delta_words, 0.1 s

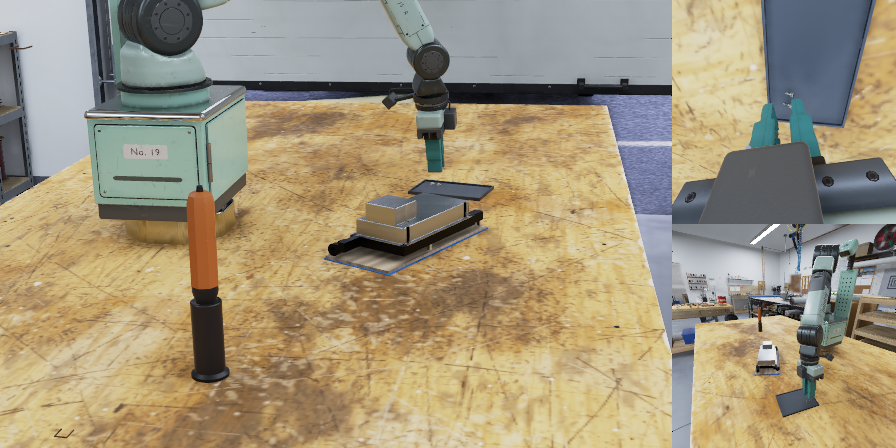R 190 521 2057, 9 98 15, -25 17 -96, 16. Camera 570, -1 30 95, 100 2 0

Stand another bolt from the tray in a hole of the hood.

R right 1 down 4 tipnear 4 cw 8 tipleft 3
